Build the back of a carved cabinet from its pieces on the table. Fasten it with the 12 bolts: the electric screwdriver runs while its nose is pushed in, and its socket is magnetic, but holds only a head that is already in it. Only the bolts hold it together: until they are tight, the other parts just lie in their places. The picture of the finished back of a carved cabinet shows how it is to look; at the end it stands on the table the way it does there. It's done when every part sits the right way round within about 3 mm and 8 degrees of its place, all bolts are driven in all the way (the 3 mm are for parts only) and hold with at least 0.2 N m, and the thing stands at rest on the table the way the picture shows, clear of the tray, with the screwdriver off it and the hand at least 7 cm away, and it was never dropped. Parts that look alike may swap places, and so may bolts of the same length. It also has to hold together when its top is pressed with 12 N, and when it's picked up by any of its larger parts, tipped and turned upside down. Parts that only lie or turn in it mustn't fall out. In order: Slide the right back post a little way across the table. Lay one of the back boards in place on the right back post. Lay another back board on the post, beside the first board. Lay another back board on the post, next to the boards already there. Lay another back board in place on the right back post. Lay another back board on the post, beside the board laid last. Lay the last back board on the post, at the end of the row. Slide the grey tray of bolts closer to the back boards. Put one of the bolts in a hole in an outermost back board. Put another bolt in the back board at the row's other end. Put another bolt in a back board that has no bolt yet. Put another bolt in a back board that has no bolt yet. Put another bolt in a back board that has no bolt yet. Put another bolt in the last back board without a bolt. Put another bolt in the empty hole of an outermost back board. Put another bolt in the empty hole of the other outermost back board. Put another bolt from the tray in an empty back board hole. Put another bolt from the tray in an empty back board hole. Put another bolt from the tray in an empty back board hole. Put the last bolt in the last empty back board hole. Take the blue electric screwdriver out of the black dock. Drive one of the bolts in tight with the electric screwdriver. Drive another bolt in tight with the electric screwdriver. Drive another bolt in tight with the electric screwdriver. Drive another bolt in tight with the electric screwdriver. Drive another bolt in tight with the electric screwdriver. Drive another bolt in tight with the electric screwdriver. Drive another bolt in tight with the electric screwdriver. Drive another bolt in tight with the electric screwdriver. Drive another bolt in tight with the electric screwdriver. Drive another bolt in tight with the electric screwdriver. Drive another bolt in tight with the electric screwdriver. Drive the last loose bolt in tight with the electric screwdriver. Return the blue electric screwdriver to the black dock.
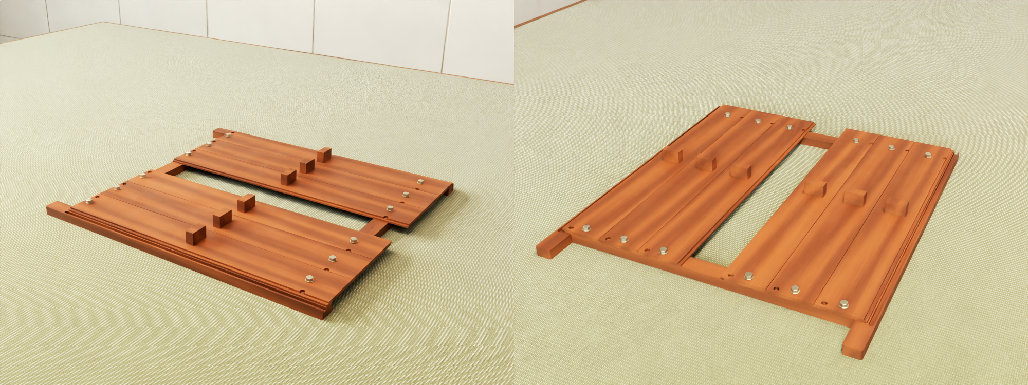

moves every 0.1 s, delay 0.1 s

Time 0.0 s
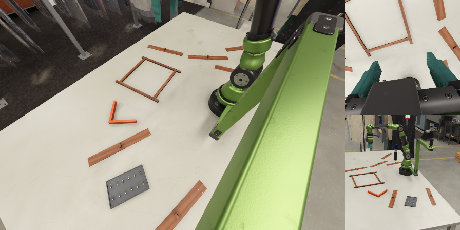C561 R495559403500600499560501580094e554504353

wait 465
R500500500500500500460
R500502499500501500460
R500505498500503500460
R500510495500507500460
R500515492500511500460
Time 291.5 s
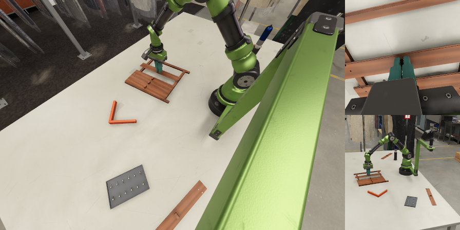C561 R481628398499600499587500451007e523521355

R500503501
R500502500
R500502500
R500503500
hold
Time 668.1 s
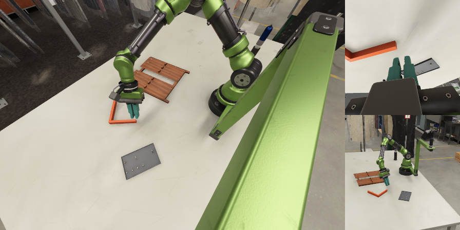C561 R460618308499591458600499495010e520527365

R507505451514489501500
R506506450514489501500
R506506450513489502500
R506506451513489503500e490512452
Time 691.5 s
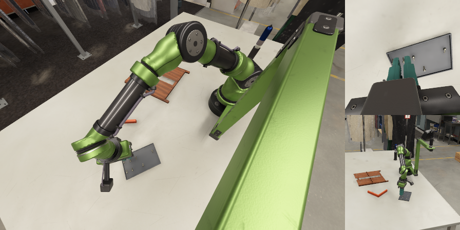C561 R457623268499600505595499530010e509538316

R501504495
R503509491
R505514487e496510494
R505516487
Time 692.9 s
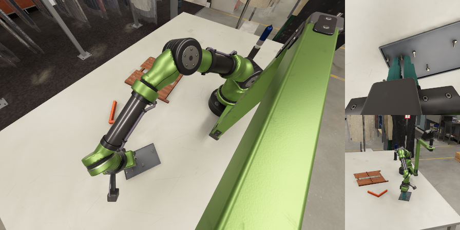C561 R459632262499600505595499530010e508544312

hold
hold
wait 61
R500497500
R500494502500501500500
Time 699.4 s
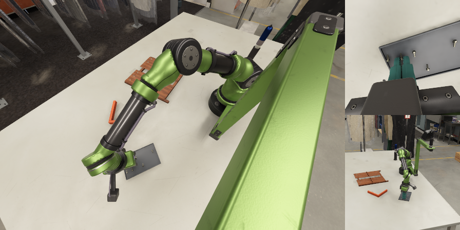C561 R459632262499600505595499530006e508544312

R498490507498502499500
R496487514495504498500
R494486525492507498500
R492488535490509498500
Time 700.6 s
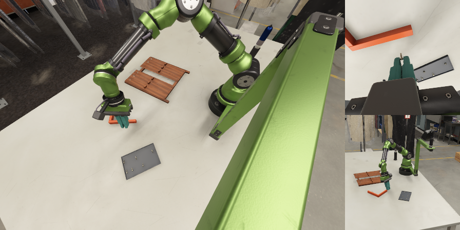C561 R449619303499594466600499495006e512532355

R495496551488511501500
R496496551488510502500e519509544
R499497551489510502500
R500498551489510503500
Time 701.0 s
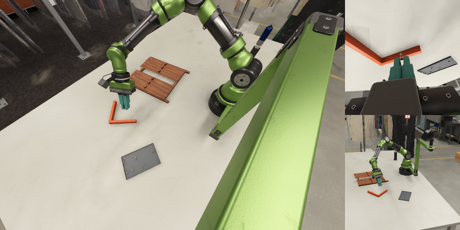C561 R447617324490586450598499479006e520534374

R502499551489510504500
R504499551489511504500
R505499550489511504500e528517535
R506499550489510504500
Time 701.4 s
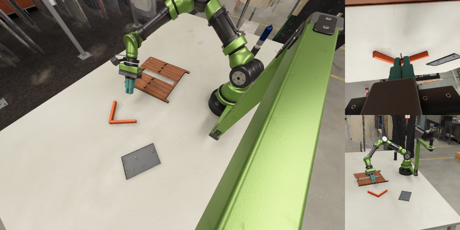C561 R447616346477576440593499464006e530539389

R508499551489510505500
R509500551489511506500
R511501550490511506500
R512501550490511507500e534525523
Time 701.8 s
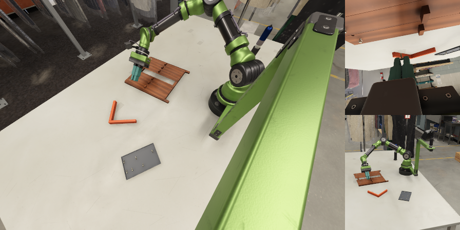C561 R450616368462563433587499450006e543547402

R512500550489512507500
R513501550489512508500
R513504547490511508500
R512506543491511508500
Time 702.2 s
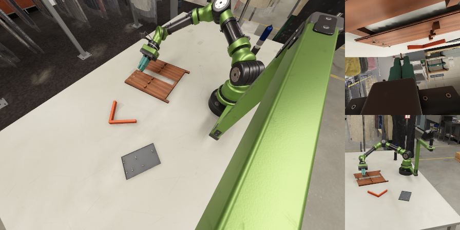C561 R455616390444548432577499436006e557558411

R510508533494509506500
R507510523496506505500
R503510512
R501507504499501501500
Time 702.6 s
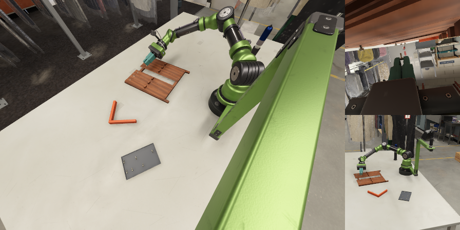C561 R460619404431535436568499427006e565568414

R500504501
hold
hold
hold
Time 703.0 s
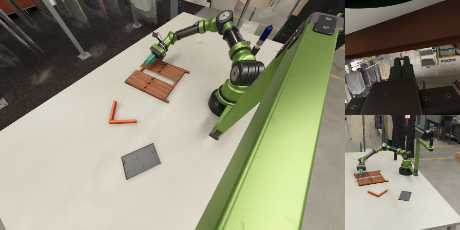C561 R460621406431534436567499426006e565570415

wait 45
R499500501
R497501503e498505500
R496502504
R496501504
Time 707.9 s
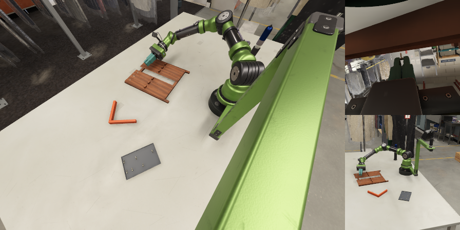C561 R459621406431534436567499426006e565570415

R496501504
R496502505
R496502505
R496501505
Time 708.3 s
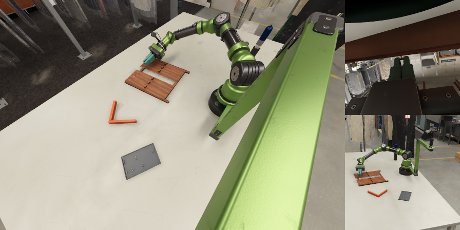C561 R458622408431534436567499426006e562572414

R495501505
R495502505
R496502505
R497502504
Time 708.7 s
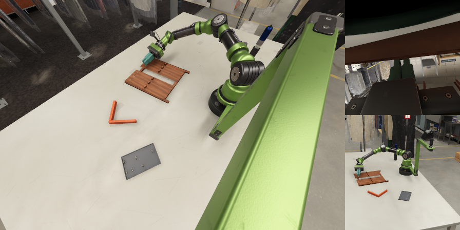C561 R456622410431534436567499426006e560573414

R498502502
R499503501
R499503501
hold
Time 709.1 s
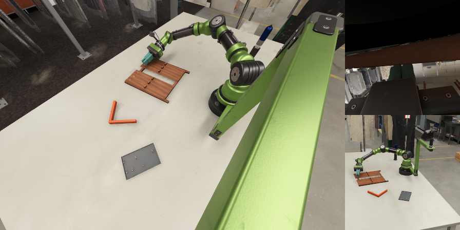C561 R455624411431534436567499426006e558574414

R500502500
R500502500
R500502500
R500502500
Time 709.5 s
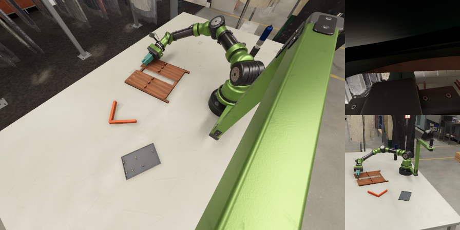C561 R455624411431534436567499426006e558575414

R500502500
hold
hold
hold
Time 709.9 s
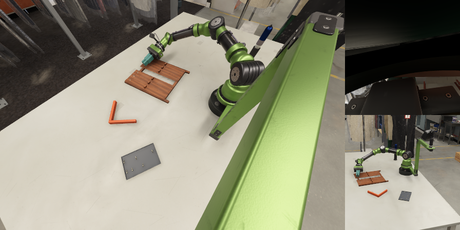C561 R455625411431534436567499426006e558575414

hold
hold
hold
hold
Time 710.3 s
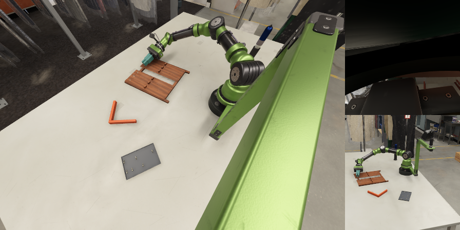C561 R455625411431534436567499426006e558575414

hold
hold
hold
hold
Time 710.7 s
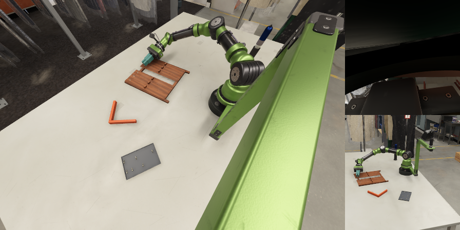C561 R455625411431534436567499426006e558575414

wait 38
R500500500500500500515
R500500500500500500504
R500499500
R500496499
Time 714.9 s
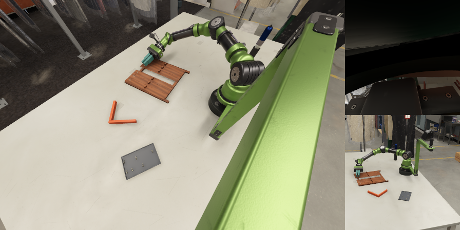C561 R455625411431534436567499426017e558575414

R500491496501499499500
R501487489502498498500
R503486479503495497500
R504488467505492495500
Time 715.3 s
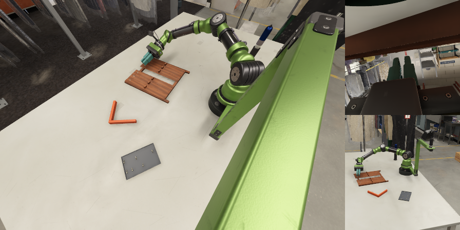C561 R455621408433536435569499428010e558572414

R505490456507490493500e498470494
R506493449509489492500
R506495447510489492500
R506497446510488493500
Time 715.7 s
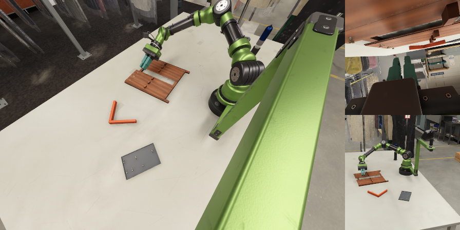C561 R457617389447550432579499438010e557559411

R507497447510488493500
R507497447510488493500e482471482
R507497447511488494500
R507498447511488495500
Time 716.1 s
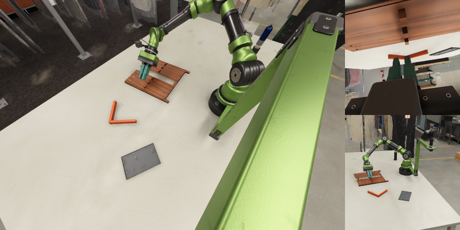C561 R460616366465565433588499453010e551545404

R507499447511488495500
R507500447511488495500
R507500448512488496500
R506501449512488496500e476481467
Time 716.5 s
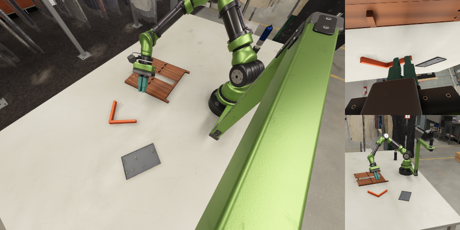C561 R463616343481578440595499469010e541533393

R506502449512488497500
R506502448512488498500
R505502448512488498500
R505503449512488498500
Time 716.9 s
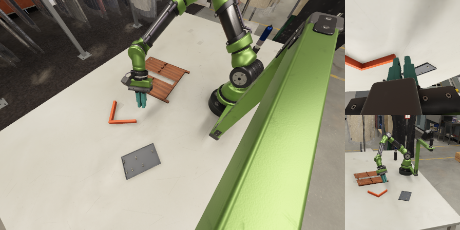C561 R466617321494588453599499487010e531525377

R504504449512488499500
R504504449512489500500
R504504450512489501500e482501456
R504505450512488501500
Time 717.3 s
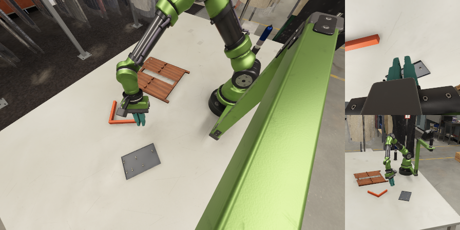C561 R468619300502595470600499504010e522523357

R504506450512488502500
R504506449512488502500
R504506451512489503500
R503506455511490503500
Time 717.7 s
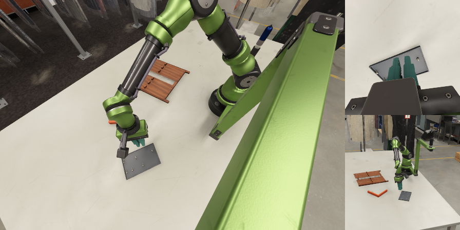C561 R470621278504599489598499521010e515526337

R502505463508491503500
R501503475505494502500
R500501486503497501500
R500501494
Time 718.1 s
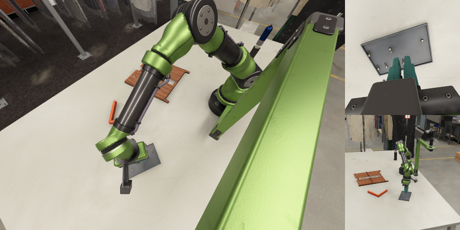C561 R471623265501600500595499532010e513531321

hold
hold
hold
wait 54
R501503498
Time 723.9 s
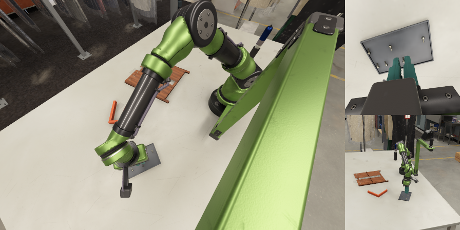C561 R471623264501600500595499532010e513532319

R501507496500499500500
R502512493
R503516492e494510495
R502515493
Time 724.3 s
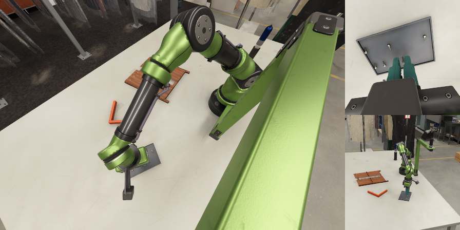C561 R472627262501600501594499533010e512533317

R501511496
R500507499
R500505500
hold
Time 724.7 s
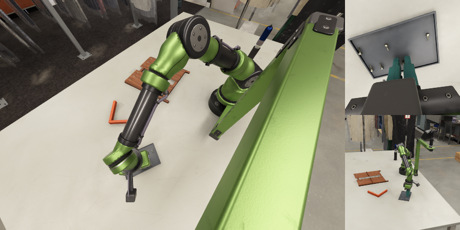C561 R472631260501600501595499533010e511536316

hold
R500500500500500500490
hold
hold
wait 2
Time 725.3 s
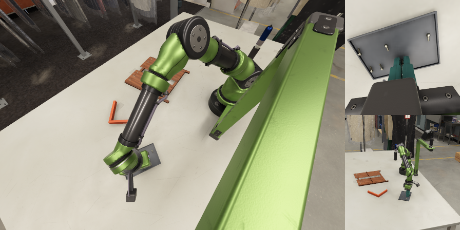C561 R472632260501600501595499533006e510537316

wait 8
R500499500
R500496501
R500494502
R498494506
R497497508
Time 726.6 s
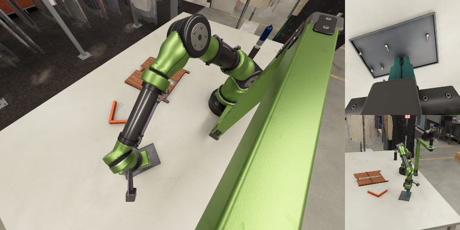C561 R472630261501600500595499533006e511536316

R497502507
R499506504
R500506502
R500503501
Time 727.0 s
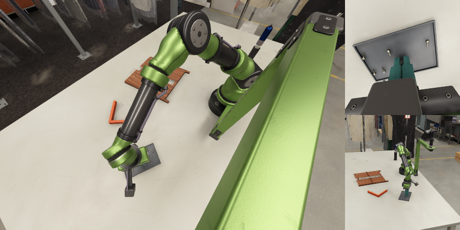C561 R471631263501600500594499533006e511535318

hold
hold
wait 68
R500500500500501500514
R500500500500501500504
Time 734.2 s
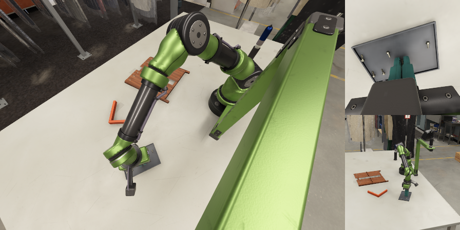C561 R471632264501600500594499533006e510536318

hold
R500498500
R500493500
R499488501
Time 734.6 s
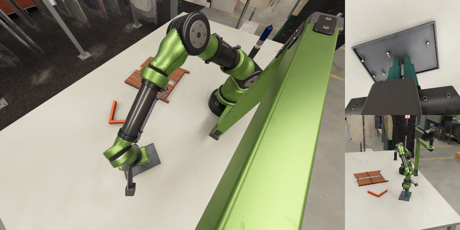C561 R471631264501600501595499532017e511535318

R498486503502500501500
R498486506503500501500
R498487507503499501500
R498491506503500501500
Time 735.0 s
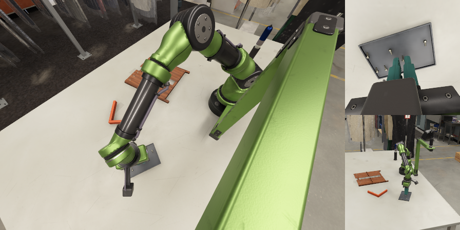C561 R470626265500600503595499532010e513533318

R499496504
hold
hold
R500500500
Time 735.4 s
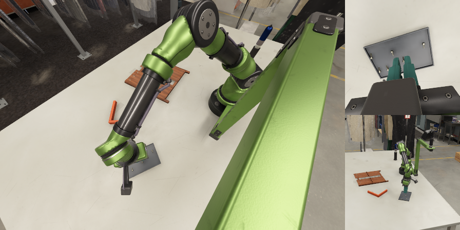C561 R470623267499600505595499532010e514531318

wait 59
R501502498
R502505494
R503510490500501500500
R504515486500502500500
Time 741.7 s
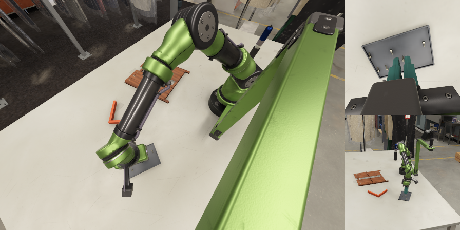C561 R470625265499600505595499532010e513532317

R504515487
R503513492500501500500
R501509497
R500506499
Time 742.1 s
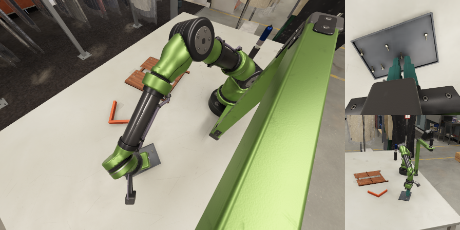C561 R472631261499600506595499530010e512536313

Re497502503
hold
hold
R500500500500500500490
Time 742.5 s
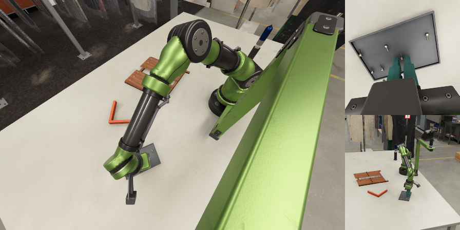C561 R472632261499600505595499530010e511537314

hold
hold
hold
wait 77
R500498500
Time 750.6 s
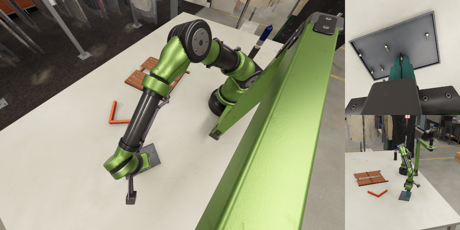C561 R472632261499600505595499530006e511537314

R500494501
R501490503499498500500
R501488506498495499500
R501488510496491498500
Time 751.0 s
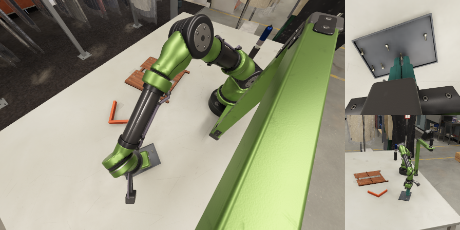C561 R472629261499600504595499532006e512535315

R502490514494487497500
R503492517493485496500
R504493519492484496500
R504495519492484495500
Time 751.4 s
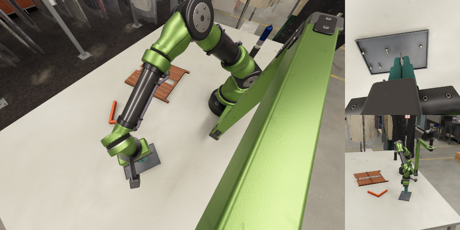C561 R473625268504600495587499549006e512531324

R504496519493484495500
R505496519494483494500
R505494519494483494500
R505495520494483493500
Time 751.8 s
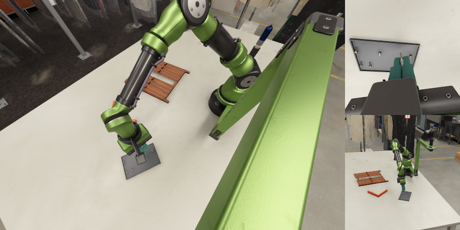C561 R475622276514598487572499569006e511530336

R506495520494483493500e495508523
R505495521495483492500
R505496521496483492500
R505496521496484492500
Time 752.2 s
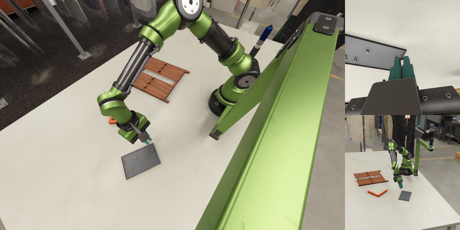C561 R477620285528595484553499585006e510533345

R505496521496484492500
R505496521497483492500
R506497522498483492500
R505497522498483492500
